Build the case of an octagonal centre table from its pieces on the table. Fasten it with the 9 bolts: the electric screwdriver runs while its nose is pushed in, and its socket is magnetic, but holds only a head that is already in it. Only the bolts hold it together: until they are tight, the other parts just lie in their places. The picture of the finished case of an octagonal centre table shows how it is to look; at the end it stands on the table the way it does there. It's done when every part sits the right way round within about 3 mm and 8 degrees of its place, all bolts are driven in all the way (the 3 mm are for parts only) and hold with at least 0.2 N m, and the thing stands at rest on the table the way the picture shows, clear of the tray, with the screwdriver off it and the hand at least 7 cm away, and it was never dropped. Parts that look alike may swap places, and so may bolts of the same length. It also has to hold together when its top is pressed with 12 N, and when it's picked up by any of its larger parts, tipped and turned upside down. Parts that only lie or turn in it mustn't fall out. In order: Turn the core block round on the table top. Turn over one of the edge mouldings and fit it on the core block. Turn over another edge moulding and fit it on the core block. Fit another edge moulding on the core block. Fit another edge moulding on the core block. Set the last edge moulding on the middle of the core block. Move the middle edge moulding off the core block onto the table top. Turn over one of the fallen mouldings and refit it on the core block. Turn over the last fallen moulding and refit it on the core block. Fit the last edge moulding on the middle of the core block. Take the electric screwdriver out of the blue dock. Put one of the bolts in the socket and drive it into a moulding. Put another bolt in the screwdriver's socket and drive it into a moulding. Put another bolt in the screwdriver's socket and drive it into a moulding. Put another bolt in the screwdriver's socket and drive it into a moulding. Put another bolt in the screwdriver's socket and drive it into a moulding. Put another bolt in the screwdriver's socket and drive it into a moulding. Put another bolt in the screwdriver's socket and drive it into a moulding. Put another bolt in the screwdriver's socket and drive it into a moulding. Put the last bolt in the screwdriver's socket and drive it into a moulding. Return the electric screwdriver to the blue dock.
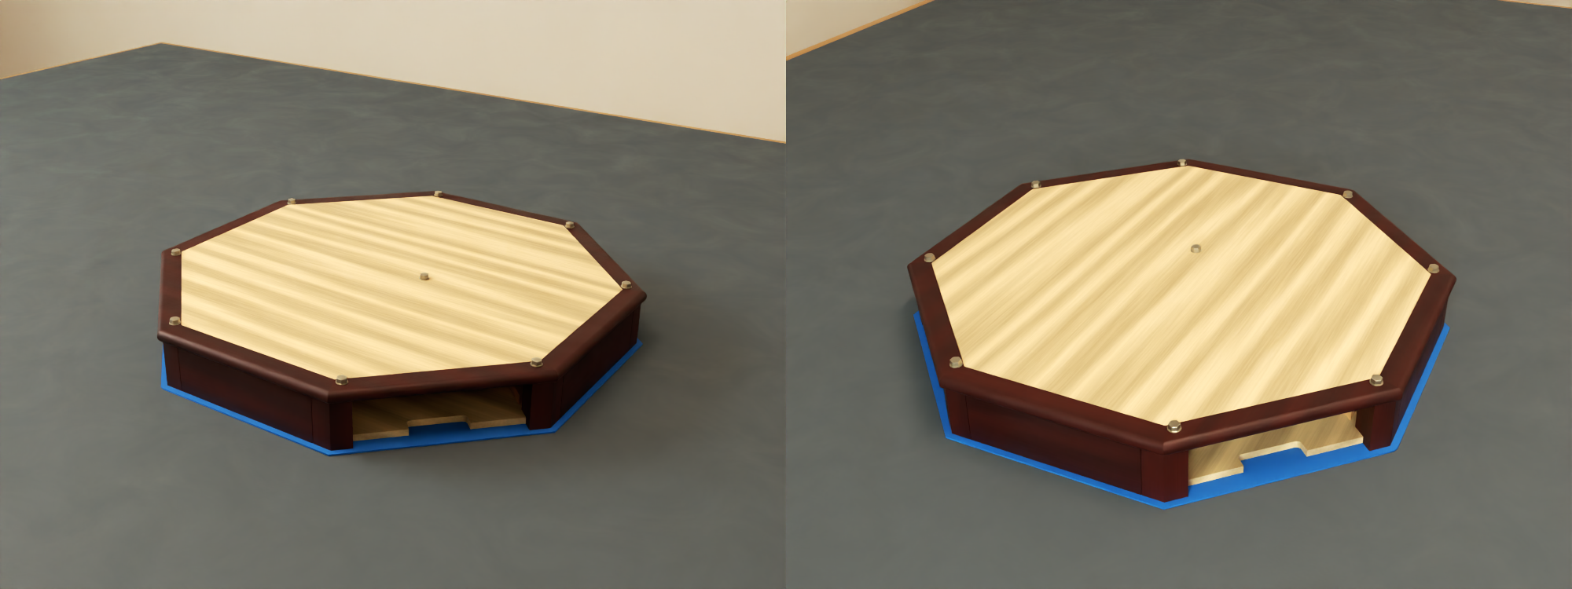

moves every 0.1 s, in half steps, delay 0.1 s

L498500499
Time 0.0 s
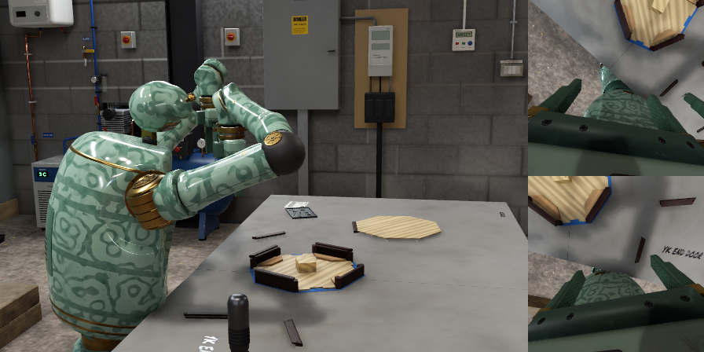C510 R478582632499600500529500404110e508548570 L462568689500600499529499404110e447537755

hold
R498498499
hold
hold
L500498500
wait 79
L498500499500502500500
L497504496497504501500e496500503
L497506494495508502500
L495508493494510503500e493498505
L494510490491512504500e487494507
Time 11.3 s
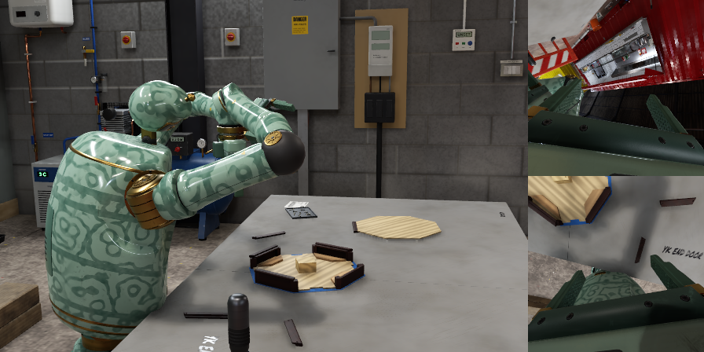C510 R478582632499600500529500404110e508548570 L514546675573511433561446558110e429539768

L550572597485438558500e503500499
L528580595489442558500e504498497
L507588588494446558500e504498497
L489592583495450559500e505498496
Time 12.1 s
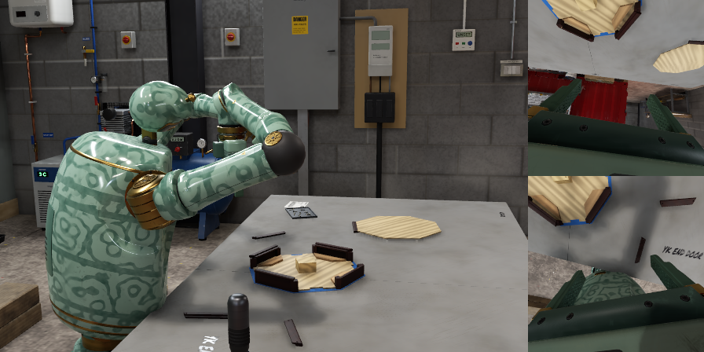C510 R478581632499600500529500404110e508548570 L517582712567573490520495598110e429540768

L441560545499470552500e507506499
L442550539498474549500e507508499
L443540533499478545500e509508500
L446532528499482540500e508508502
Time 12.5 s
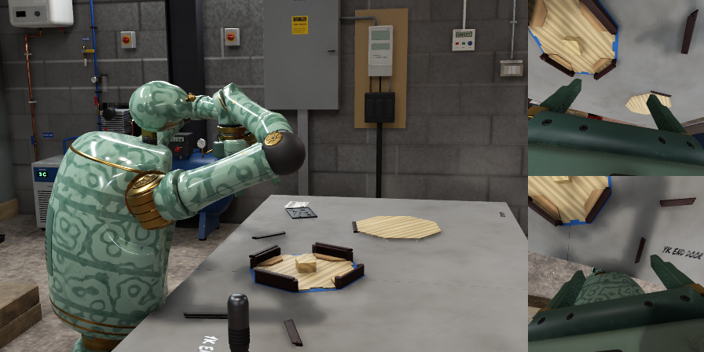C510 R478582632499600500529500404110e508548570 L503596722533595500498500600110e430542769

L452524522499484536500e506508501
L456520517499486531500
L466516513499490527500e506508501
L472508510499492522500
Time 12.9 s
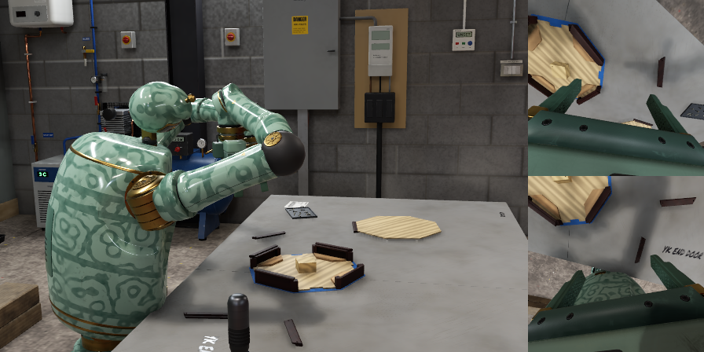C510 R479582632499600500529500404110e508548570 L495600726512599501489500599110e431544770

L478504506499494515500
L485504503499496511500
L492502502
L497500501501500503500
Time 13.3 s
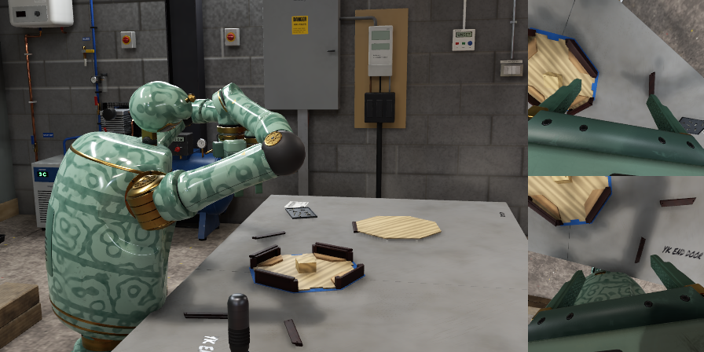C510 R478582632499600500529500404110e508548570 L490602727501600500486500599110e431544770

hold
hold
hold
hold
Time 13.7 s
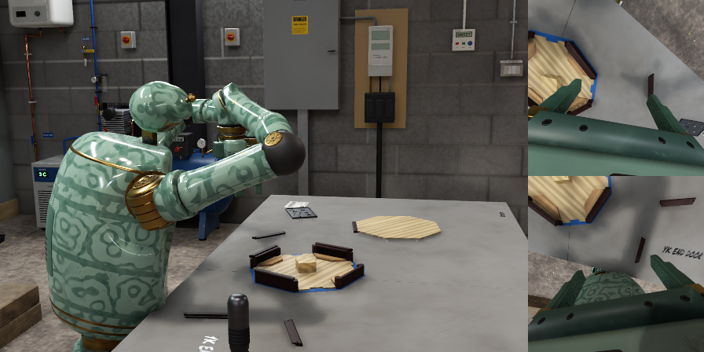C510 R478582632499600500529500404110e508548570 L490601727500600500486500599110e432544769

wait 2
L502502496500500500464
L507506488
L517514473
L530522457
L539530444
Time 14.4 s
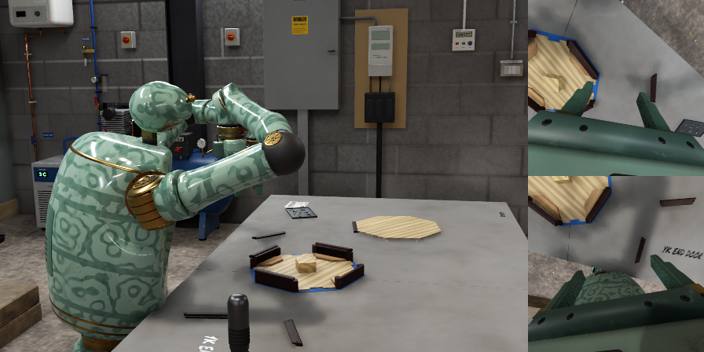C510 R478582632499600500529500404110e508548570 L493604723500600501486500599074e438544766

L548534433
L551536427
L550538429
L551540427
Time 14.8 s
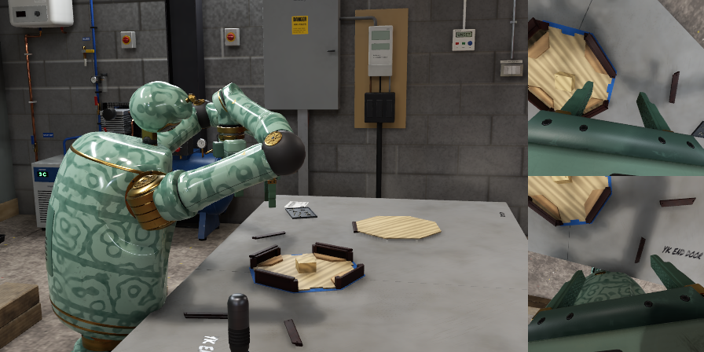C510 R478582632499600500529500404110e508548570 L505613707499600501486499599074e454546756

L552540426
L552540426
L551540427497500496500e554526434
L549540431
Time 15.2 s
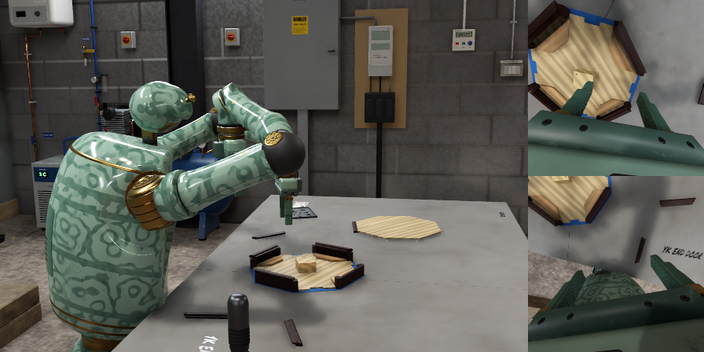C510 R478582632499600500529500404110e508548570 L515621693499600500486499599074e468552741

L547540439
L538542450
L526540464
L516532479
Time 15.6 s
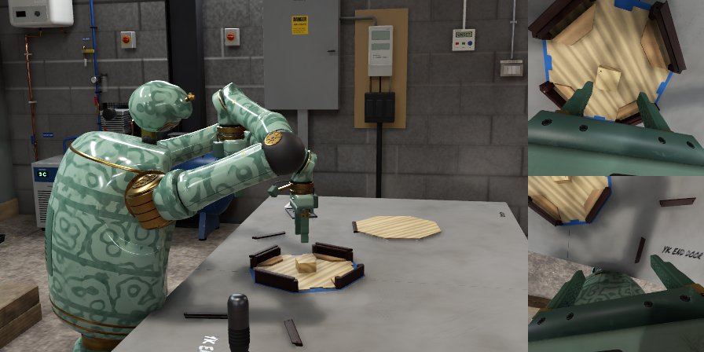C510 R479582632499600500529500404110e508548570 L525630681500600500486500599074e475560730

L507522492
L500512500
L497504501
hold
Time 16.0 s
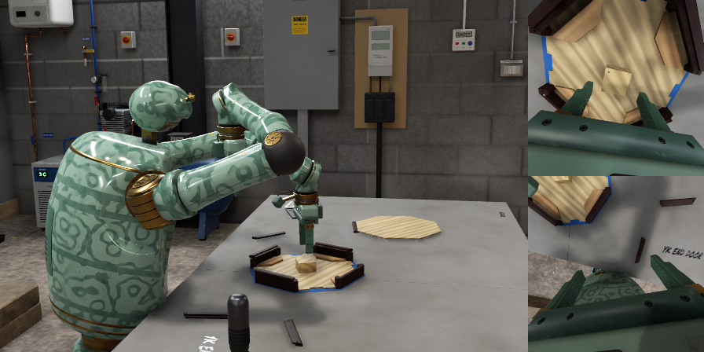C510 R478582632499600500529500404110e508548570 L526635679501600500486500599074e476562729

hold
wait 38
L500502500
L500508500
L500518500
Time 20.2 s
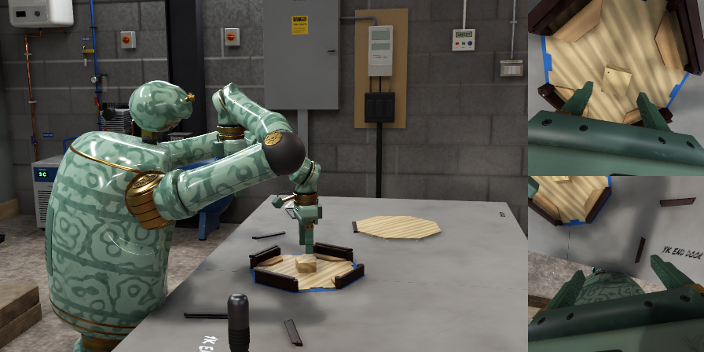C510 R478582632499600500529500404110e508548570 L526636679501600500486501599074e476563729

L498528499
L498536499e505516496
L496540500
L496536500
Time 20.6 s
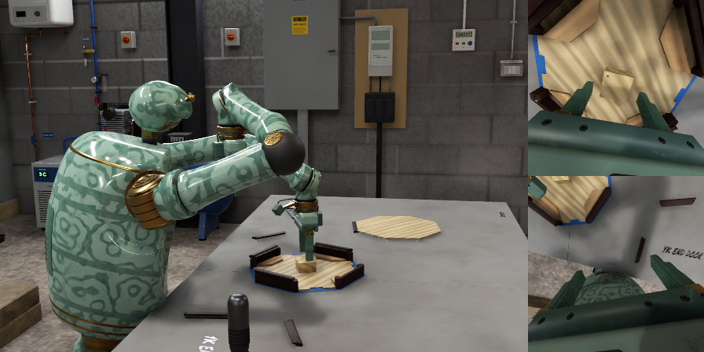C510 R478582632499600500529500404110e508548570 L526642679501600500486500599074e477567728

L498526499
L500518500
L500510500
L498504499
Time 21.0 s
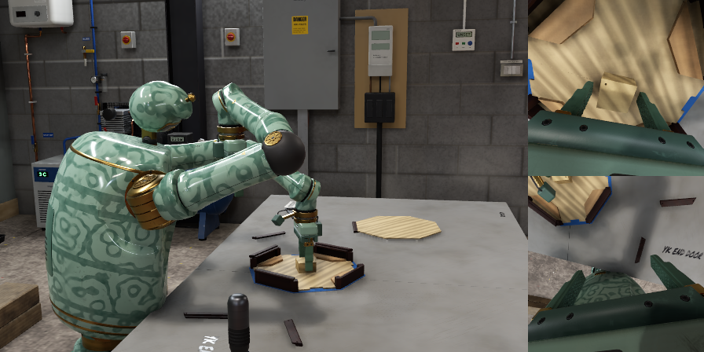C510 R478582632499600500529500404110e508548570 L526648679501600500486500599074e477570728

hold
hold
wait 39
L500500500500500500460
L500500500500500500460
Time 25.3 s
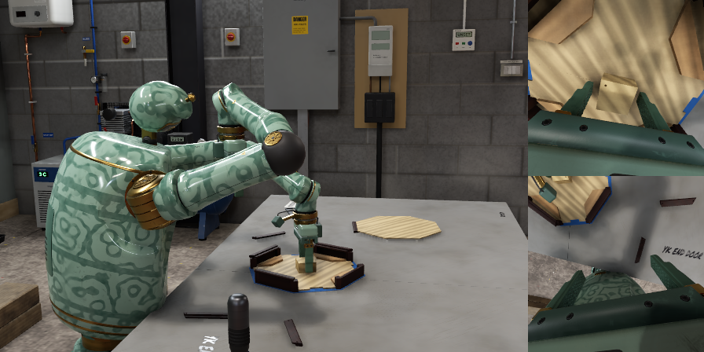C510 R478582632499600500529500404110e508548570 L526648679501600500486501599074e478570728

L498498499500500500460
L497498501500500500490
L497498501500500500490
L497498501500500500490
hold
L497496501
L497494501
L497490501
L499482502500498500500
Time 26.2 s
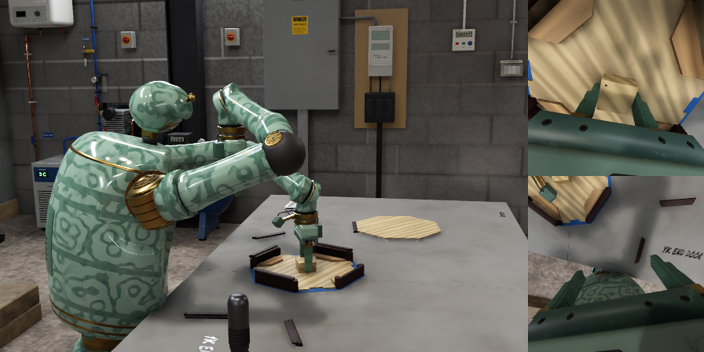C510 R479582632499600500529500404110e508548570 L526648679501600500486501599049e478570728

L499478502500488500500
L500476500500476500500
L500484500500466500500
L498490499500454500500e500478491
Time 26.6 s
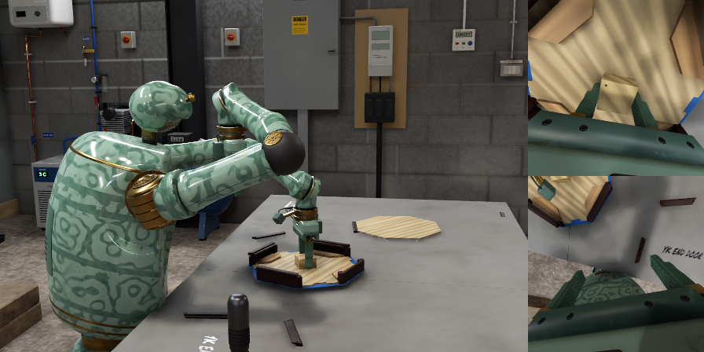C510 R478582632499600500529500404110e508548570 L526644679500600500473501596049e477567728

L498494499500446500500
L498494499500442500500
L500494500500442500500
L498496499500442500500e499480486
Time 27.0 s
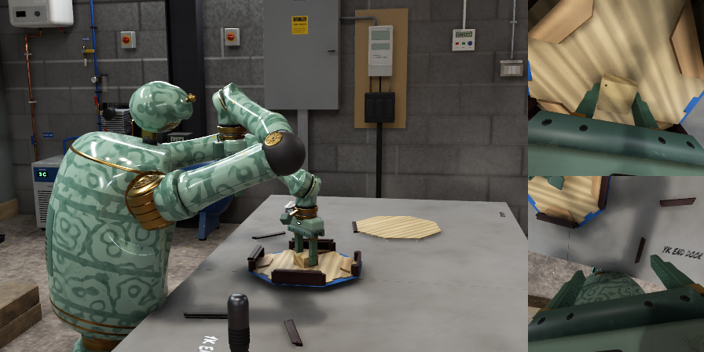C510 R478582632499600500529500404110e508548570 L526644679500600500435501576049e477563726

L497496501502442501500
L498496499500442500500e500496496
L500498500500442500500
L499496502500442500500e501502503
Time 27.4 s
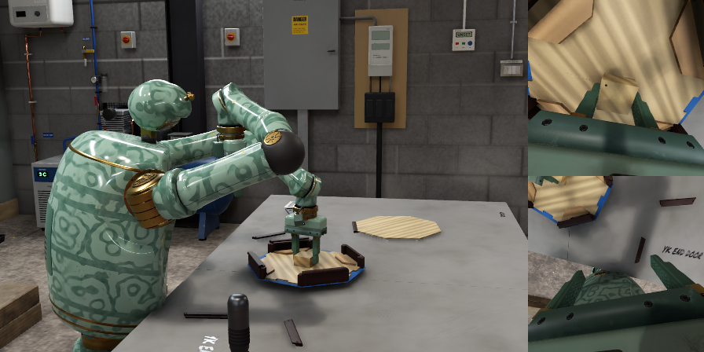C510 R478582632499600500529500404110e508548570 L526644679500600500408500538049e477561724

L498494499500442500500
L498496499500442500500e501498498
L498494499500442500500e502502501
L498496499500440500500
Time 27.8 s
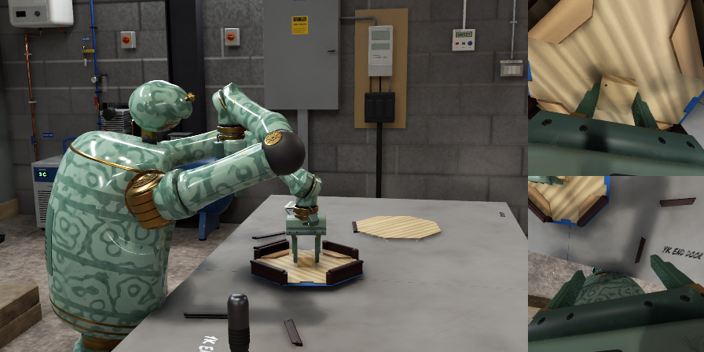C510 R478582632499600500529500404110e508548570 L526644679500600500400500493049e477561724

L498496499500442500500e500502500
L498496499500442500500
L497498501500442500500e500506504
L499498502500442500500
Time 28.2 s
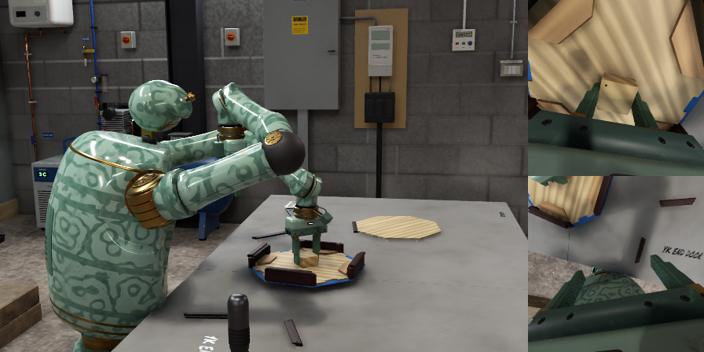C510 R478582632499600500529500404110e508548570 L526644679499600500417499444049e477561724

L499498502500444500500
L498496499500446500500e501502503
L498500499500458500500
L500506500498472499500
